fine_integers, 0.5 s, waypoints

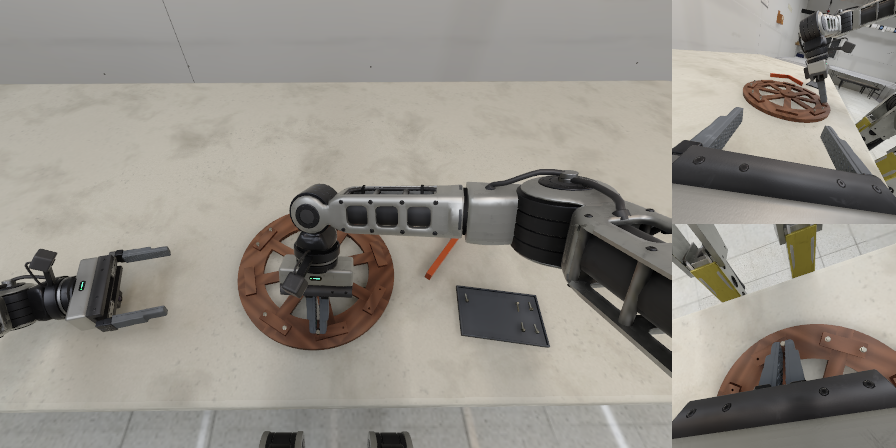R 287 30 36, -51 1 -86, 6 100 -2, 6. L 355 308 65, 27 -96 -11, -96 -27 0, 109. Base. Head 0 53. Camera 114 0 548, 60 0 -80, 0 -100 0
28715,3031,3554,-806,-26092,112,591,35456,30848,6511,15006,-11292,13465,10887,0,0,0,15,9252

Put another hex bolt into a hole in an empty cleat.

28720,3028,3198,-817,-26088,106,2091,35456,30852,6511,15006,-11292,13465,10887,-12,0,-2,1,9252
